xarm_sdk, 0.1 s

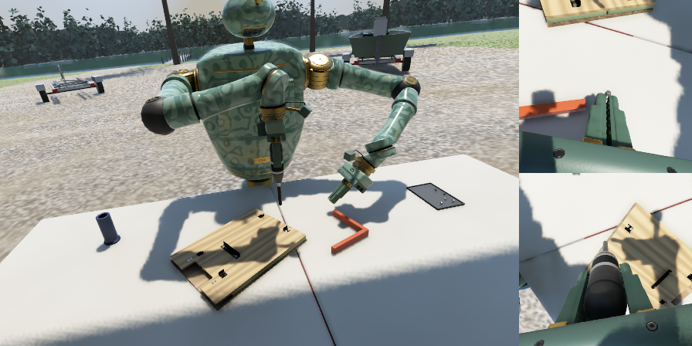R 414 9 219, 1 0 -100, 99 -12 1, 35. L 392 188 46, 3 -71 -70, -100 -4 0, 2. Base. Camera 1126 -124 534, -89 10 -44, 15 98 -9
right.set_servo_cartesian([413.8, 8.8, 218.6, 179.3, -0.3, 83.2])
right.set_gripper_position(270)
left.set_servo_cartesian([391.9, 187.5, 46.4, 179.7, -45.6, -87.5])
left.set_gripper_position(15)
base.move(0.0, 0.0, 0.0)

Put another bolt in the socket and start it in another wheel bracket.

right.set_servo_cartesian([380.4, 11.7, 228.6, 179.7, 0.1, 76.5])
right.set_gripper_position(3)
left.set_servo_cartesian([386.0, 139.9, 48.3, 180.0, -53.1, -92.2])
left.set_gripper_position(0)
base.move(0.1, 0.1, 0.0)
